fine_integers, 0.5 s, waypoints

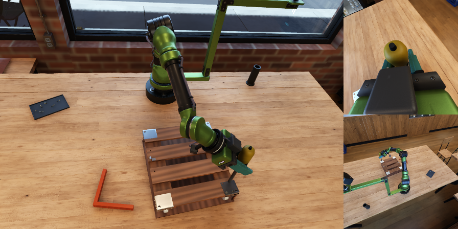R 535 187 205, 21 79 -58, 97 -26 0, 40. Camera 837 -120 778, -66 14 -74, 12 99 8
53546,18721,20532,-18923,-14486,-9758,4017

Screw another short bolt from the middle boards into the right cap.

53547,18737,20633,-18988,-14418,-9794,2408
